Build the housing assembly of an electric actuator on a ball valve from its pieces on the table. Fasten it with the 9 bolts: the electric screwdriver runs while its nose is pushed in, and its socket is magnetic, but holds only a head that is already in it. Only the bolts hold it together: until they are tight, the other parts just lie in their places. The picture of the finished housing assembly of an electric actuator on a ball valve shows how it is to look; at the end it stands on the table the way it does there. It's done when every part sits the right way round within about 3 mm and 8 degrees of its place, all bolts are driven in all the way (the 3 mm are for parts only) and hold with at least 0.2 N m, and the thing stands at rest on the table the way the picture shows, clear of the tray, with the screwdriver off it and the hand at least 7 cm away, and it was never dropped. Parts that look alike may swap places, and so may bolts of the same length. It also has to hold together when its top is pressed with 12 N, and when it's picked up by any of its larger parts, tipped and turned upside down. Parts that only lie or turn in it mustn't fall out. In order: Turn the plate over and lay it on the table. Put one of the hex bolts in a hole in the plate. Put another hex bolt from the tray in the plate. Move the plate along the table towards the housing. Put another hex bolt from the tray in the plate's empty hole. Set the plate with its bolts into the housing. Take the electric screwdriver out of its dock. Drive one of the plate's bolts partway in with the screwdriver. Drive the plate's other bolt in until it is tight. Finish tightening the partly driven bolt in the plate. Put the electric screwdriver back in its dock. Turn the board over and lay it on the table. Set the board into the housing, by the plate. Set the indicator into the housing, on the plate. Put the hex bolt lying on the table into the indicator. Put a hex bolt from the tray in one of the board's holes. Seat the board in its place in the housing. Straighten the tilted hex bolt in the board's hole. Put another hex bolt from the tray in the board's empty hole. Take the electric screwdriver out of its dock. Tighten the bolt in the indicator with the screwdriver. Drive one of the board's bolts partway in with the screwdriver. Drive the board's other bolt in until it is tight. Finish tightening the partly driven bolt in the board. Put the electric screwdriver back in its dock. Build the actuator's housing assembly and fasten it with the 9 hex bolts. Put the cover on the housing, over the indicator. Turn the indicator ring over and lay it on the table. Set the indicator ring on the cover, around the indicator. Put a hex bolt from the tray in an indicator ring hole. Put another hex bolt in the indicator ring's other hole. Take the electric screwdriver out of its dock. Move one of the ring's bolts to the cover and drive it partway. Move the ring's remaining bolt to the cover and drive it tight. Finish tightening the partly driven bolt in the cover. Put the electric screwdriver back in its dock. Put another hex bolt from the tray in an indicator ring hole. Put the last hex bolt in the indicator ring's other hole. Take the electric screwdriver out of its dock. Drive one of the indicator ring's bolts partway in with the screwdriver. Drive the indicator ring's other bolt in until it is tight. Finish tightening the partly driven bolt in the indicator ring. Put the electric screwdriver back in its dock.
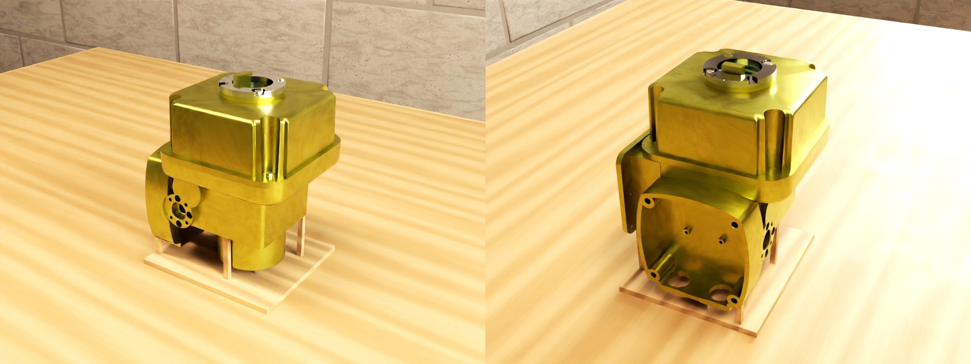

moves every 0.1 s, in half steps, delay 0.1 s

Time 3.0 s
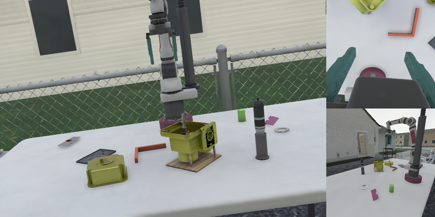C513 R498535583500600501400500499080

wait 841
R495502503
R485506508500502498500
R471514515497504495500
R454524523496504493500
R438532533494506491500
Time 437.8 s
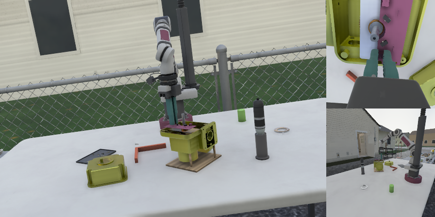C513 R499589553499600501434500425008

R500510500
R502512500500502500500
R502510500
R500508500
R500508500
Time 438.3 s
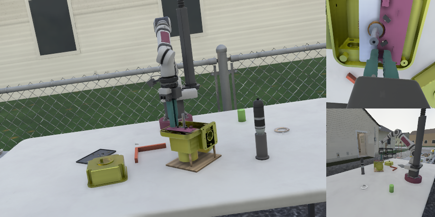C513 R499592553499600501433500426008

R500508500
hold
R500502500
hold
hold
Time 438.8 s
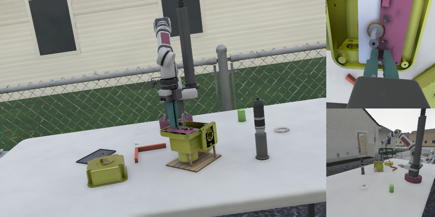C513 R499593553499600501433500426008

hold
hold
R500502500500502500514
R500502500500502500508
hold
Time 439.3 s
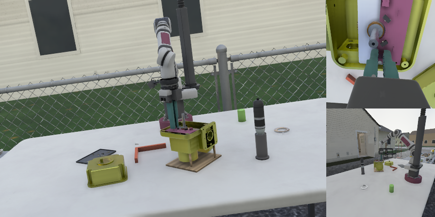C513 R499593553498600501432499426010

hold
hold
hold
hold
hold
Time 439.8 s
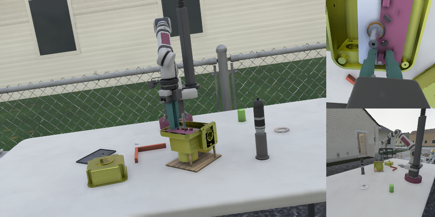C513 R499593553499600501432500427016

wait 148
R500498500
R500492500
R502484501500498500500
R505474505
R515468513500494500500
R527466526500490500500
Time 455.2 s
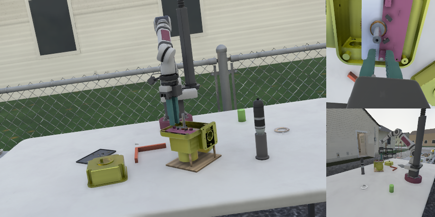C513 R501588555498600501434499425016

R541466542500486500500
R553472557500480500500
R561480568502474500500
R567490574502472500500
R570498578502472500536
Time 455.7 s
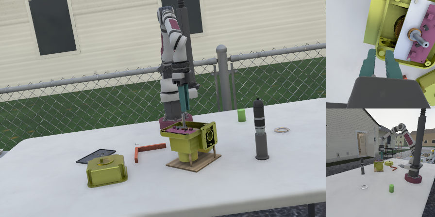C513 R513581568498600499448498414016

R568502578504470499500
R565508581504470499500
R563514584503470497500
R563518582503468497500
R563520584502466500500
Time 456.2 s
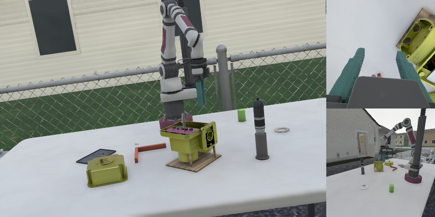C513 R533584593498600499477499403052

R564522586502466500500
R562522586503466497500
R557524585503464497500
R555524585503464497500
R555524585503464497500
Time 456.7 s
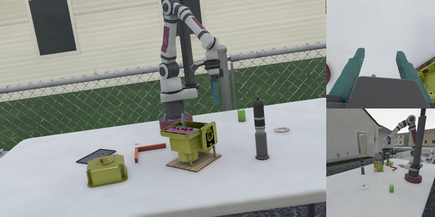C513 R549590616498600499511499401052

R557526583503462497500
R559530583504462499500
R560530580504464499500
R560532580503464497500
R560536578503462497500
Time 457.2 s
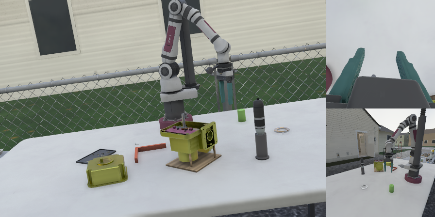C513 R564598638498600498544500410052

R559536574503464497500
R556534569503468497500
R549532558503474497500
R539526544503480497500
R528520532503484497500
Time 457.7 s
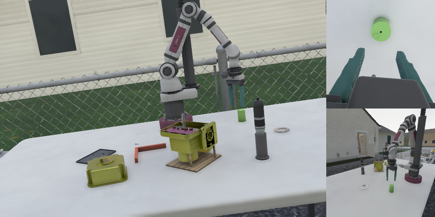C513 R577606654498600498566500425052

R519514520
R511508512502496500500
hold
hold
hold
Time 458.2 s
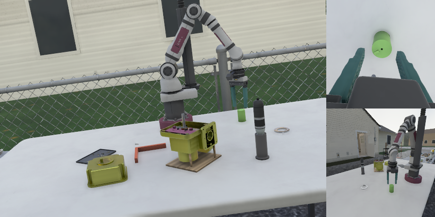C513 R580609658498600500570501429052

hold
hold
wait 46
R502508500500500498500
R504518501
R504522501500500498500
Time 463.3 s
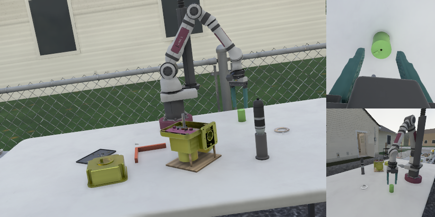C513 R581611658499600500571500429052

R504520501
R502518501500500498500
R502516500
R502514500
R500510500
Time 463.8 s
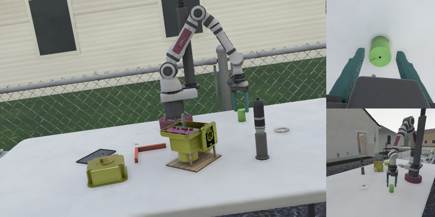C513 R582615658500600499571499429052

R500506500
R500502500500500500460
R500500500500500500460
R500500500500500500460
R500500500500500500460
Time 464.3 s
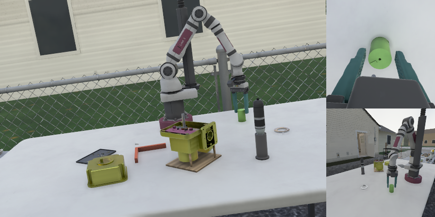C513 R582616658500600499571499429041

R500500500500500500490
R500500500500500500490
R500500500500500500490
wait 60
R500498500
R498494499
R492486492500504500500
R485476481500508500500
R474466467500512500500
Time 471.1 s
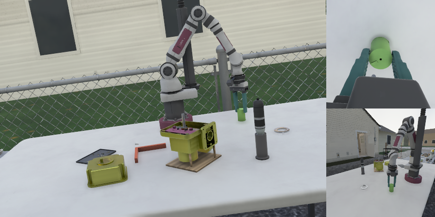C513 R580614657501600499569499428035

R462456454500518500500
R452450444498524500500
R445446435499528502500
R444446429499530504500
R445450425499530504500
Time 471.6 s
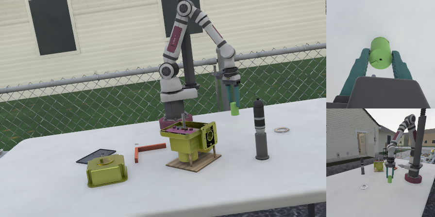C513 R569601642502600500553499415035

R446450422499530502500
R446448420497530503500
R448450420497532505500
R450452419499532504500
R449452418499532502500
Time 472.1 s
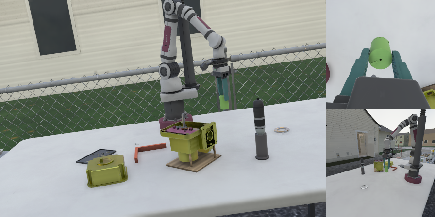C513 R556588623502600500529500404035

R449452418497530503500
R449454416497530503500
R449456416499530502500
R448460414499530502500
R448462412499528502500
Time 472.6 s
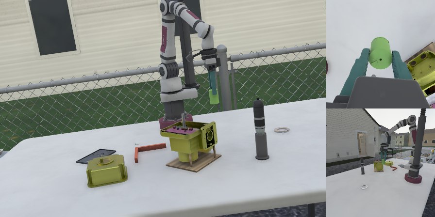C513 R543575601502600500500500400035

R446464412499528502500
R445466415499528502500
R445470415499528502500
R443472415499528502500
R440478414497526503500
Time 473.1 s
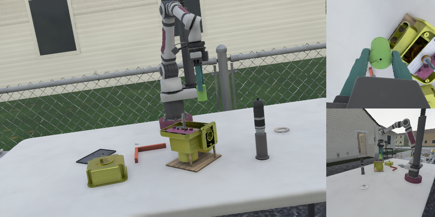C513 R528565577501600501474501404035

R440484414496524501500
R441496417498524500500
R443510425498522500500
R453524441497516503500
R469536458497510503500
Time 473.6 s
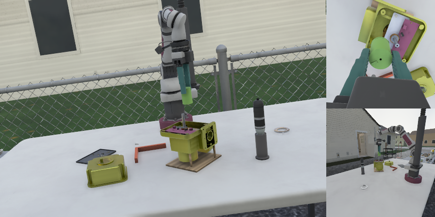C513 R512562555501600500452501412035

R484542475498506500500
R493544487
R497540497
R500534498
R500526498
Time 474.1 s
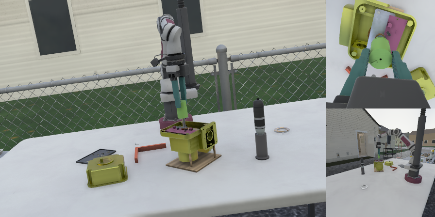C513 R508573549500600499448500415035

R500518500
R502508500
R502502500
hold
hold
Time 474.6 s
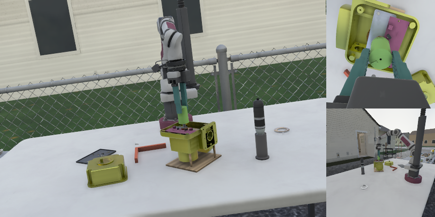C513 R508577549500600499448499415035

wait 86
R500502500500502500500
R500506502
R500510502498502500500
R500510500
R500508500
hold
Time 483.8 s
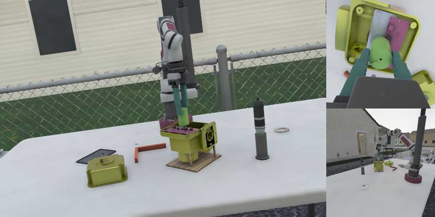C513 R508579549500600498447499415035

hold
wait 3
R500502500
R500508500
R500512500
R500510500
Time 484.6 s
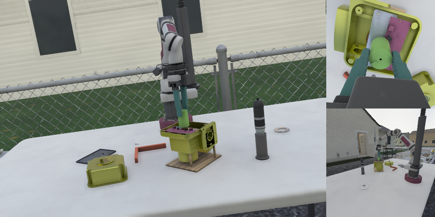C513 R508581549500600498447499415035

R500508500
R500506500
hold
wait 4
R500502500500500500515
hold
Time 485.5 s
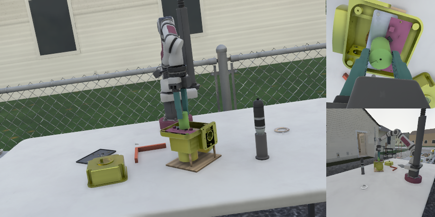C513 R508582549500600498447498415035

hold
hold
hold
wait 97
R500496500
R498492500
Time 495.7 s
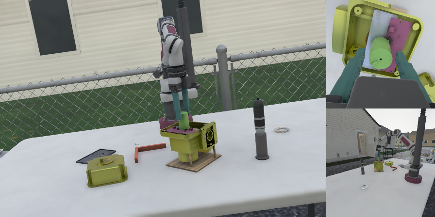C513 R508583549500600498447498415050

R499488502
R497482505
R489478513500496500500
R478482528502494500500
R467492543502492500461
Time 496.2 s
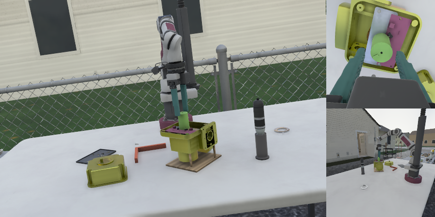C513 R507579550500600498448498415050

R454510556502488500500
R446524566504486499500
R441534572503484497500
R440540574503484497500
R442544576504484499500
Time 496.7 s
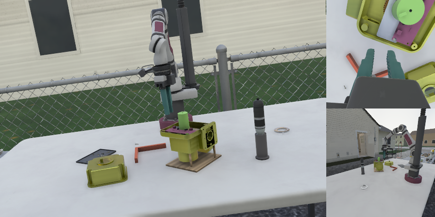C513 R492583568503600499459501409011

R444546575504484499500
R442546576502484500500
R440548576501484498500
R442550574501486498500
R442552574502486500500
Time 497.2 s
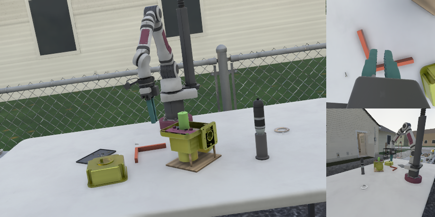C513 R478595587506600501472502404011

R442552574502484500500
R445552571500484498500
R444554569500486498500
R444556567500486500500
R446554564500486500500
